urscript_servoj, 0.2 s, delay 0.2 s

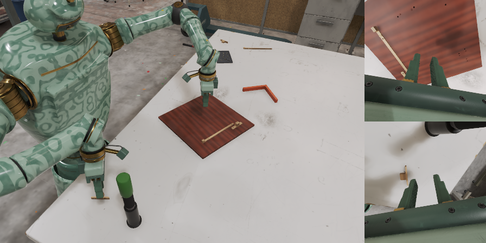R joints 112 53 -105 137 117 -115 81, 401 -249 103, 12 -25 -96, 63 -73 26, 33. L joints 123 52 -117 103 124 -89 99, 528 289 112, 2 0 -100, -44 90 -1, 22. Torso joints 214. Base. Camera 821 -532 792, -32 66 -68, 90 44 0
servoj([1.9561, 0.9327, -1.8395, 2.3889, 2.0374, -2.0058, 1.4187]) # right
rq_move(179) # right
servoj([2.1453, 0.9111, -2.0507, 1.7916, 2.1716, -1.5559, 1.7354]) # left
rq_move(205) # left
set_torso([0.214])
set_base([0.000, 0.000, 0.0000])

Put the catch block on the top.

servoj([1.9602, 0.7424, -1.9425, 2.4481, 2.0499, -2.1660, 1.3078]) # right
servoj([2.1939, 1.0592, -2.0311, 2.1468, 2.1414, -1.6299, 1.6024]) # left
set_base([0.000, 0.000, 0.0001])
